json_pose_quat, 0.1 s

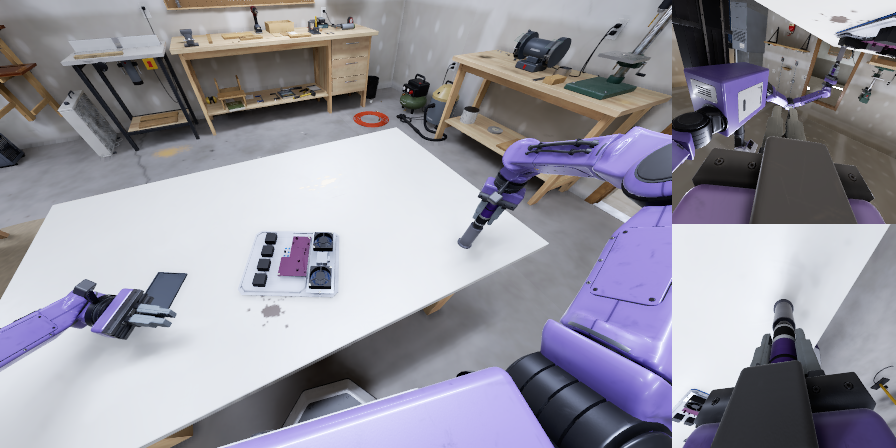R 489 -578 142, 0 0 -100, -76 -66 0, 32. L 375 312 149, -33 -94 0, 94 -33 0, 9. Base. Camera 126 -18 659, 64 -15 -75, -22 -97 0
{"right": {"position": [0.489, -0.578, 0.142], "rotation": [0.000, -0.910, 0.415, 0.002], "gripper": 0.032}, "left": {"position": [0.375, 0.312, 0.149], "rotation": [0.409, 0.576, 0.410, -0.576], "gripper": 0.009}, "base": [0.000, 0.000, 0.000]}

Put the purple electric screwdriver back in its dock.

{"right": {"position": [0.489, -0.578, 0.143], "rotation": [0.001, -0.910, 0.415, 0.002], "gripper": 0.062}, "left": {"position": [0.375, 0.313, 0.149], "gripper": 0.010}}
